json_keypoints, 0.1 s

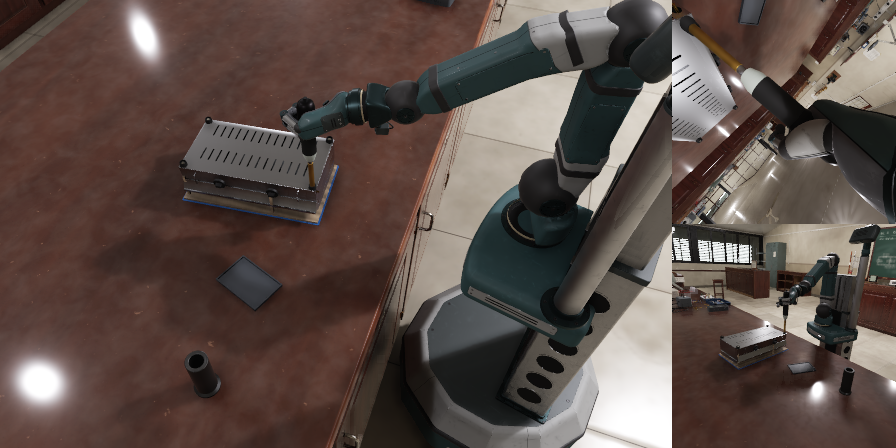R 545 200 271, 97 -19 -14, 18 98 -13, 0, tips 35 61 104, 20 35 72, 6 35 71. Base. Camera 13 847 944, 34 -53 -78, -84 -53 -1
{"arm": {"points": [428.9, 223.6, 288.3, 543.6, 190.6, 272.6, 547.2, 210.1, 270.1], "thumb": [35.1, 61.5, 103.9], "index": [19.5, 35.4, 71.7], "middle": [5.7, 34.6, 70.9]}, "base": [0.0, 0.0, 0.000]}

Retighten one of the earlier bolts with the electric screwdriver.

{"arm": {"points": [430.7, 221.3, 284.0, 545.3, 187.6, 268.6, 549.0, 207.1, 266.0], "thumb": [34.3, 64.4, 102.5], "index": [21.2, 46.4, 55.5], "middle": [6.1, 43.3, 55.9]}, "base": [-0.1, 0.0, 0.000]}
